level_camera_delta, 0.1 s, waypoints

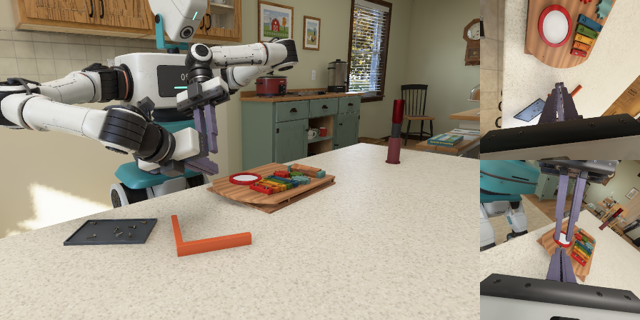R -70 192 681, 46 47 75, 88 -35 -32, 2. L -77 151 706, 12 83 -55, 89 -34 -31, 14. Base. Camera 283, 0 25 97, 100 2 0

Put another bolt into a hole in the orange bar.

R500500500501500500501 L501504498500500500503 B500500500
